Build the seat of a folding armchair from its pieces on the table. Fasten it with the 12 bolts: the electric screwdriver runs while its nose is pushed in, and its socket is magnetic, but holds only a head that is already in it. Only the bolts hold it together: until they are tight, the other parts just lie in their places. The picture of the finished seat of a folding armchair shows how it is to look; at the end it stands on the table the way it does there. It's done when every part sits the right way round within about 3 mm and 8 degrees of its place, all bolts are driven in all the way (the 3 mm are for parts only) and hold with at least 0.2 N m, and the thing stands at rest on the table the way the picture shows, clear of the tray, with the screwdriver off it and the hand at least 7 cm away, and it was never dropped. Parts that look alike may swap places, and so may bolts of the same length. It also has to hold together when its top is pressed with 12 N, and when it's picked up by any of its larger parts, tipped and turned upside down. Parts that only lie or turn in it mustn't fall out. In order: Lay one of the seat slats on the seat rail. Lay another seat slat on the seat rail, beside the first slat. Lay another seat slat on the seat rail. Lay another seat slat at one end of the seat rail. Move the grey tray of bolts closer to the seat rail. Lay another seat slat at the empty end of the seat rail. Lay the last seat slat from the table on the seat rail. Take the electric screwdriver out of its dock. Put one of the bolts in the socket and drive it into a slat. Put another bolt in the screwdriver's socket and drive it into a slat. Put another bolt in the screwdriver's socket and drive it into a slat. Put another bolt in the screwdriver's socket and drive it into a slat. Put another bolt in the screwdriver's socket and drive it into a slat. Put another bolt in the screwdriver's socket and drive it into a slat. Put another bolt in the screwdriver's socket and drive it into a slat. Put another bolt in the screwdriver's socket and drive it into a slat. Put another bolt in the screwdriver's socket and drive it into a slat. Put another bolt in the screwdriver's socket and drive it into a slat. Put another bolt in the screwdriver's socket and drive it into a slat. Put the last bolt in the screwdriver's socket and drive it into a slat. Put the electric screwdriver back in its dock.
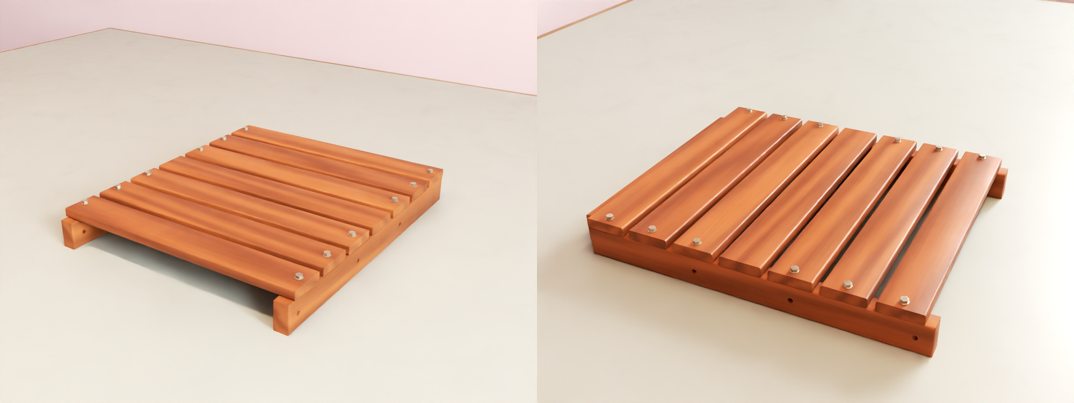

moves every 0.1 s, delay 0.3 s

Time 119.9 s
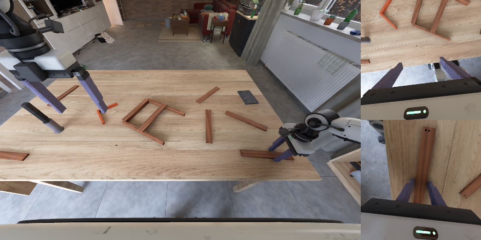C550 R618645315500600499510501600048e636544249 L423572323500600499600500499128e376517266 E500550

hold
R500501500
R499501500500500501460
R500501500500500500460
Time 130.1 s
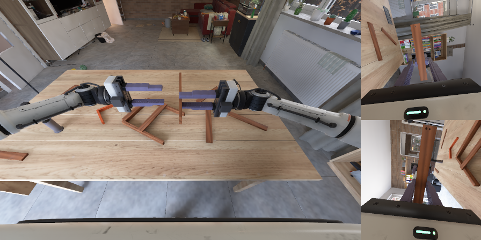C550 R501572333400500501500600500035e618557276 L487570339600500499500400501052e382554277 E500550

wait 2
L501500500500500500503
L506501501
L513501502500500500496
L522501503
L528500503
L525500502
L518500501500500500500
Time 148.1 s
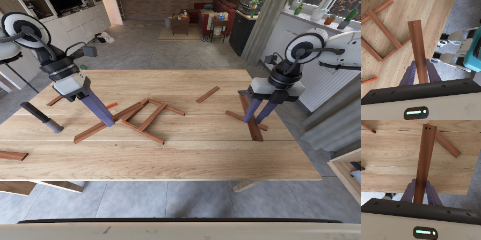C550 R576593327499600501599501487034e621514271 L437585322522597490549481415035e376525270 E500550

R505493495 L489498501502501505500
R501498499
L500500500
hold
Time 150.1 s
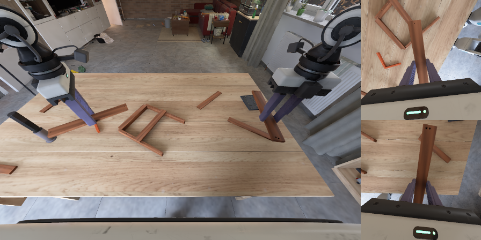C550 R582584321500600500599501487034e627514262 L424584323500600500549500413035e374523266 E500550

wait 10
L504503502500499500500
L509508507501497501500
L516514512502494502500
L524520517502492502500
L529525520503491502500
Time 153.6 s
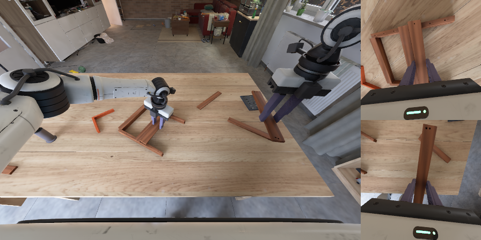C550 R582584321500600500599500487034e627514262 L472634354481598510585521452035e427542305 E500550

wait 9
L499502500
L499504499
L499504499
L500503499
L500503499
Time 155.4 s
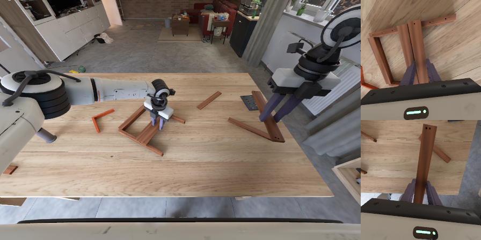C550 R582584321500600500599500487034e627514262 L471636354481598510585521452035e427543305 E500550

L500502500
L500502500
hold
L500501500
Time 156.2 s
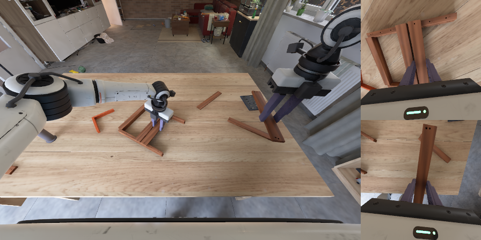C550 R582584321500600500599500487034e627514262 L471638354482598510585521452035e428544305 E500550

hold
hold
hold
hold
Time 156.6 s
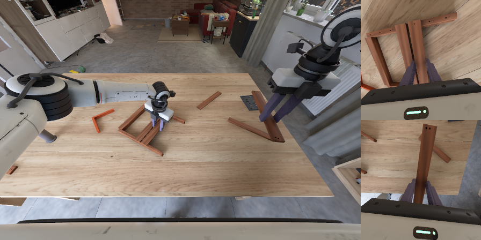C550 R582584321500600500599500487034e627514262 L472638354482598510585521452047e428544305 E500550

hold
L500500500
L499499500
L499498501
L499498501
L499499501
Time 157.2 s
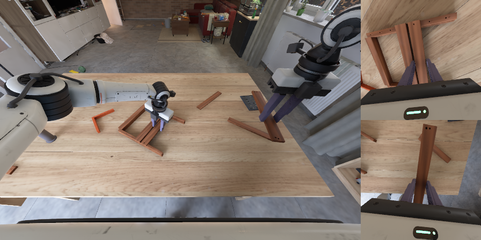C550 R582584321500600500599500487034e627514262 L471638354481598510585521452040e428544305 E500550

hold
hold
L501499499
hold
L501499500
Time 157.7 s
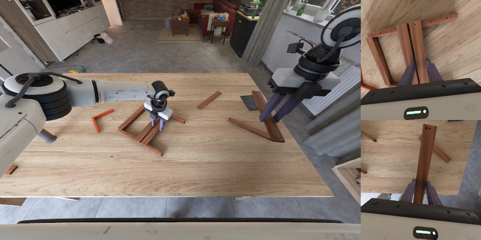C550 R582584321500600500599500487034e627514262 L471638354482598510585521452040e427544305 E500550

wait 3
L500499500
L500493500
L499486499499500498507
L498480496495500492500
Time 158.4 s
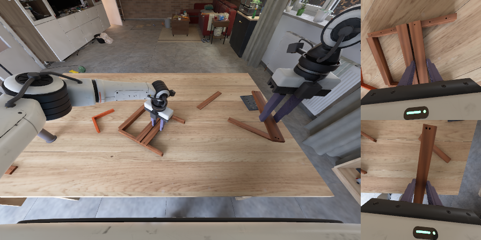C550 R582584321500600500599500487034e627514262 L471637354481598510585521452040e427544305 E500550

L497477495493500488510
L497480496493500488500
L499486496495500491500
L500493497497500496500
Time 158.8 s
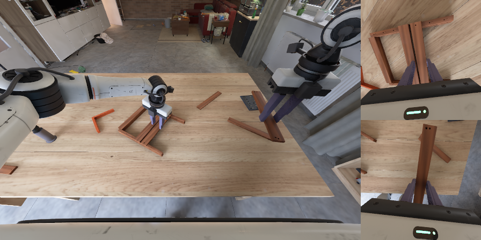C550 R582584321499600500599501487034e627514262 L471632353487599507586515451040e423541304 E500550

hold
hold
hold
hold
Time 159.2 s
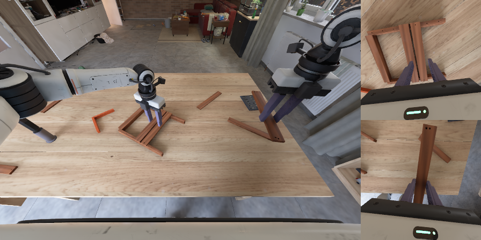C550 R582584321500600500599501487034e627514262 L470625352500600499587500451050e416540302 E500550

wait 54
R495500499499499502500 L500496500500500499500
R485501498498496507500 L501489498499500498500
R471503497497492514500 L507483491495499491500
R458505496495489520500 L515482481489498481500
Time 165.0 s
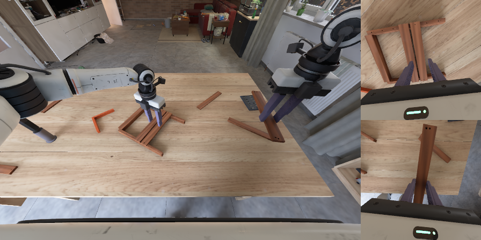C550 R582584321500600500599500487034e627514262 L470625352500600499587500451050e416540303 E500550

R448504495494487525500 L520482475485497474500
R442501495494487528500 L522480475484496471500
R441498495495489531500e496516513 L522474479485495469500
R442494496496491532500 L521468482486494469500
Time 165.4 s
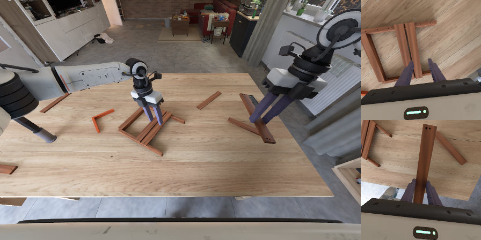C550 R569586320480598494598519497034e627516264 L473619347515599491586483453050e411540301 E500550

R443491499497495533500 L518464486488493469504
R443489503497498534500 L516461490490491469500
R444485508498502535500 L512458495491489469500
R446481513498507534500 L507455501492487469500e478518476
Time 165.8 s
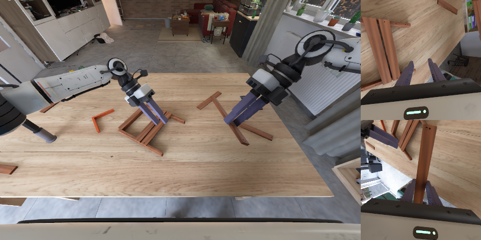C550 R544586318442579480579561511034e625524270 L483607338557578473571437468050e401548294 E500550

R450480519498512533500 L503455505493485470505
R455481524498515530500e492537505 L499456507494484472500
R464484523498515525500 L496463507496486476497
R476489518498512518500 L496473507497489482500
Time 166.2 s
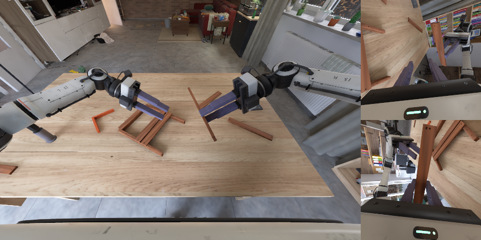C550 R518579322410540480539592507034e622538276 L488588335589539477537408488054e391556285 E500550

R487494511498507510500 L498485505498493489500
R495497505499503504500 L500494502
hold
hold
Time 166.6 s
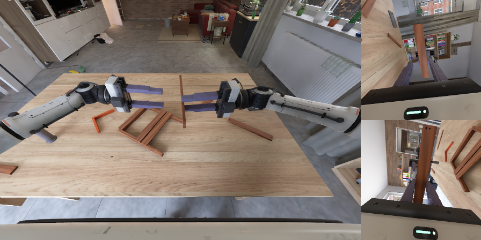C550 R503573331400503499503600501034e619553277 L486572339600504496504400499055e384564275 E500550

hold
hold
hold
hold
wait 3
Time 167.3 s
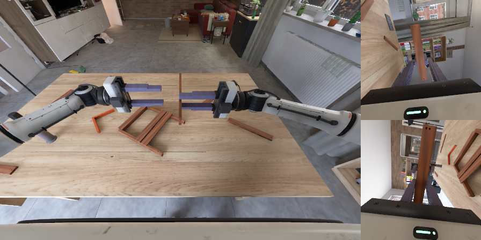C550 R501572332400500501500600500034e618555277 L486571339600500498500400500052e384564274 E500550

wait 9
L504500500499500500503
L511500501
L519501503500500500497
L526501503
L526501503
L521500502
L515500502
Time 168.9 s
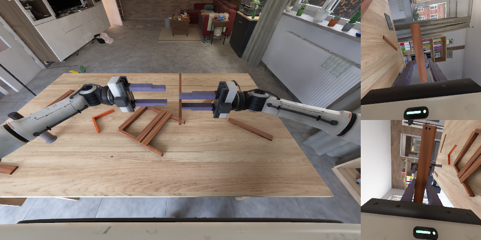C550 R501572332400500501500600500034e618555277 L491571340600500498500400501052e386565276 E500550

L510501501500500500500
L506501501
L503500500
L502500500
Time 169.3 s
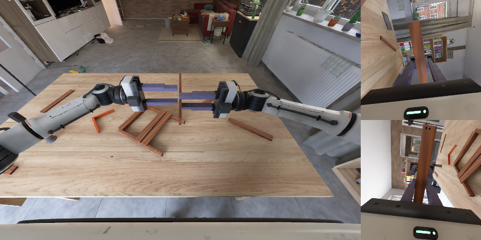C550 R501572332400500501500600500034e618555277 L500571341600500498500400501049e391567280 E500550

L502500500
L502500500
L502500500
hold
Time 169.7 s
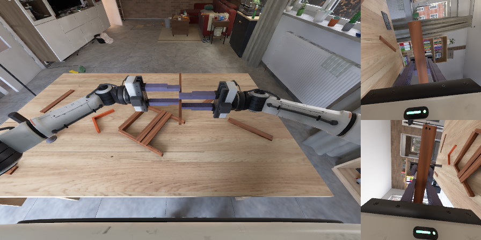C550 R501572332400500501500600500034e618555277 L503571341600500498500400501049e392567281 E500550

hold
L500500500500500500460
L500500500500500500460
L500500500500500500460
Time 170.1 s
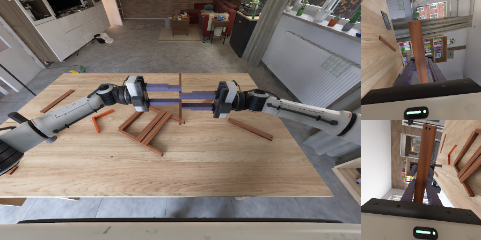C550 R501572332400500501500600500034e618555277 L503571341600500498500400501049e392568281 E500550

hold
L500500500500500500460
L500500500500500500490
L500500500500500500490
L500500500500500500490
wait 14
R500500500500500500517
hold
hold
hold
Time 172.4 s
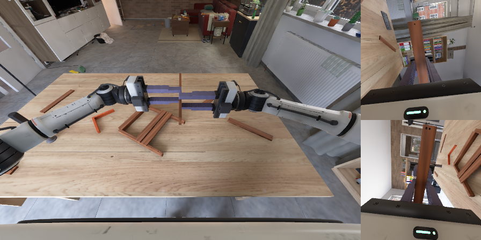C550 R501572332400500501500600500034e618555277 L503571341600500498500400501035e392568281 E500550

R501500500 L500500500
R506500500
R514500500
R523499500
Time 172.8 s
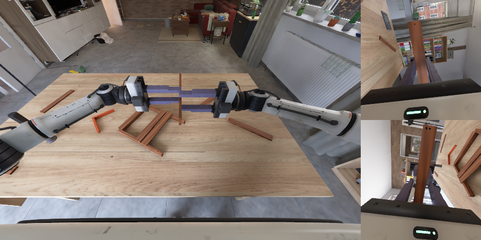C550 R501572332400500501500600500051e618555277 L503571341600500498500400501035e392568281 E500550

R528499500
R529500500
R526500500
R520500500
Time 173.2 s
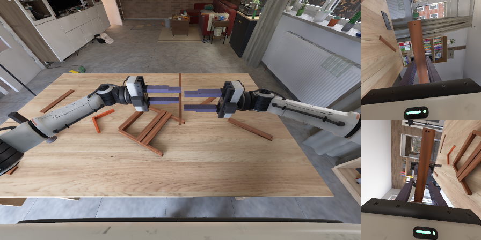C550 R507572332400500502500600500051e621554275 L503571341600500498500400501035e392568281 E500550

R513500500
hold
hold
R500500500
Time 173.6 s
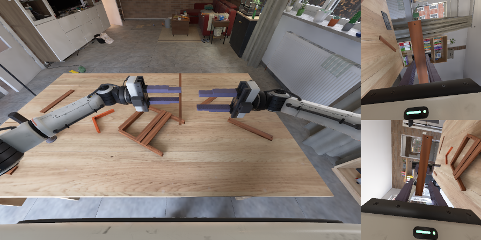C550 R518572332400500502500600500051e625553269 L503571341600500498500400501035e392568281 E500550

hold
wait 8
R505504501502499498500
R512509502505498495500e501493501
R519520503512496490500
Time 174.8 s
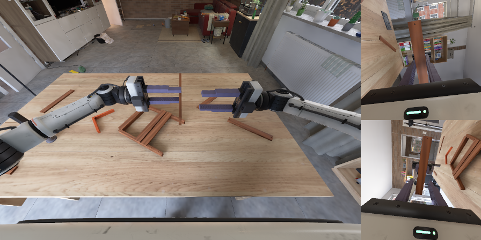C550 R520572332400500501500600500051e625552269 L503571341600500498500400501035e392568281 E500550

R526532505518493483500
R532539508521491479500
R536540510521490478500
R538540511520490477500
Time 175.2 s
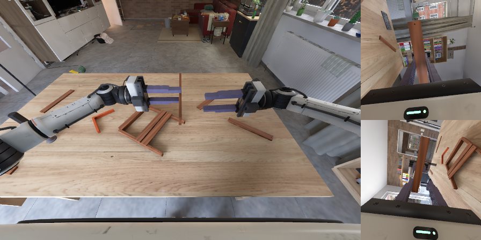C550 R525577333400508499508599509051e625550269 L503571341600500498500400501035e392568281 E500550

R539538512518491477500
R540536512516491477500
R541534513514491477500e496487507
R543533515512491476500
